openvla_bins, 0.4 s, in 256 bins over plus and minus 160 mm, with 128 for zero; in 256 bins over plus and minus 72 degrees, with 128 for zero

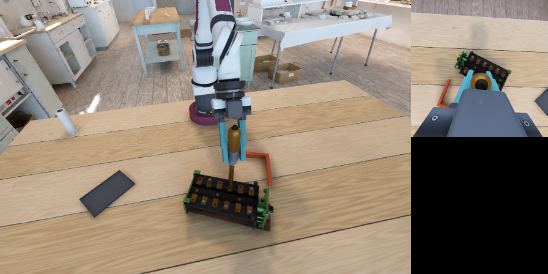R 68 46 446, 10 96 25, -99 11 -6, 30. Camera 539, -4 -75 -66

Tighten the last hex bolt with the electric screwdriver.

103 113 123 128 128 128 0
